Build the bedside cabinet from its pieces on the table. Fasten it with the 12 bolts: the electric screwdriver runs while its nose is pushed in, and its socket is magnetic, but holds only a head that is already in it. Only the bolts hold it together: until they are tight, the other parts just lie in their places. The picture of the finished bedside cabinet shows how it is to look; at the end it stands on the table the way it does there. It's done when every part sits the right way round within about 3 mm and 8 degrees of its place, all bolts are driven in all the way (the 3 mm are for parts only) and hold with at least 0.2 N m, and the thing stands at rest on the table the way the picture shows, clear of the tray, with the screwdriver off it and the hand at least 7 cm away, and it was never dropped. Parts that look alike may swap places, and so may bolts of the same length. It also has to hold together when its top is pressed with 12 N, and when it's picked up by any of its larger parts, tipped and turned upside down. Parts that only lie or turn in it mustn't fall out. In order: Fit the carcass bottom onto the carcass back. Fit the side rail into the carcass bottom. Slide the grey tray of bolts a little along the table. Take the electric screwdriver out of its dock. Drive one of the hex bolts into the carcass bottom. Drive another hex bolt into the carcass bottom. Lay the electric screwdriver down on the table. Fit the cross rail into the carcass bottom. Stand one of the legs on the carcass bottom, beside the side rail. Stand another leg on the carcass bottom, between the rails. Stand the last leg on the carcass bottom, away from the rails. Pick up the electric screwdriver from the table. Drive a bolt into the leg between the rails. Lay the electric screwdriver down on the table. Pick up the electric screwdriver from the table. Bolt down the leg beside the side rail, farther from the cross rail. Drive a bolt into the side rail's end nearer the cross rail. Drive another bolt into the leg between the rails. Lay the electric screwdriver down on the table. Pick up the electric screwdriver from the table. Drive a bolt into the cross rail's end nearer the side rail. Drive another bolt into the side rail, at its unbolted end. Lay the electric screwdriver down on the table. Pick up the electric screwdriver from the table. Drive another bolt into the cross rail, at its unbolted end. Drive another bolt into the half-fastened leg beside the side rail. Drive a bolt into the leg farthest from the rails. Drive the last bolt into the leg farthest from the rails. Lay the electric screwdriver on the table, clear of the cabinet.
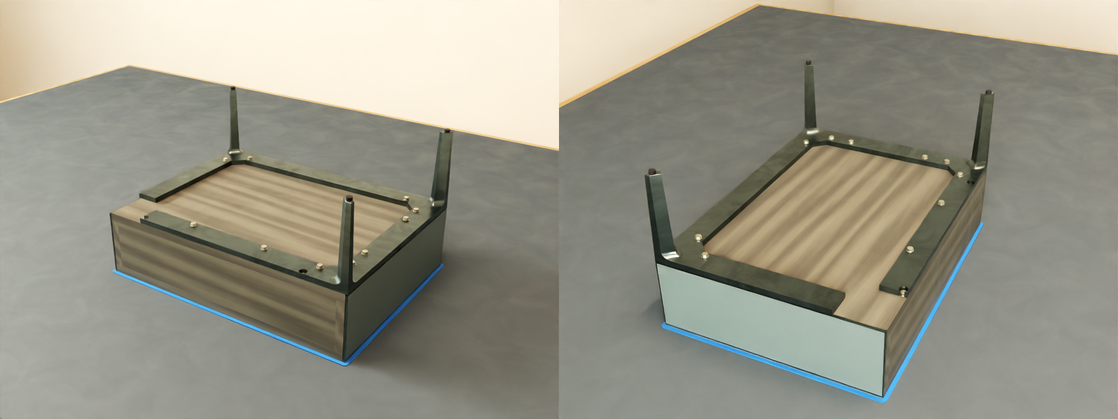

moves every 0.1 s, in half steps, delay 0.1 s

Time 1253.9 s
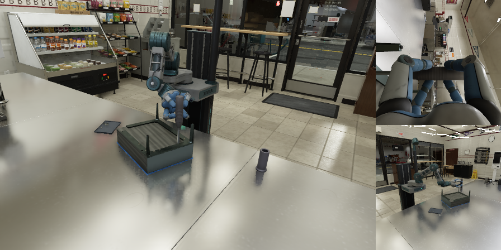C525 R497591485526498404432429483044t500467655i531500654m500531654r469500654e468535575

Rt501510497i469510484m510470484r517511493
Rt501510496i469510483m510470483r517511492
R500510500t501510496i470510484m510470484r517511493
Rt501510496i470510484m510471484r517511493
Rt501510496i470510484m510471484r517511493
